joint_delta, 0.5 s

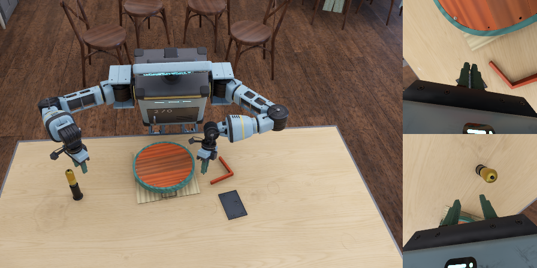R joints 114 71 -69 106 -86 108 -100, 456 -414 246, -1 0 -100, -71 -71 1, 44. L joints 120 46 -99 136 64 -75 146, 422 131 133, 34 -16 -93, -73 58 -37, 6. Torso joints 388. Base. Camera 1505 -17 1495, -70 8 -71, 9 100 3

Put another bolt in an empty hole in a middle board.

L537297463492528342529494 B500500500
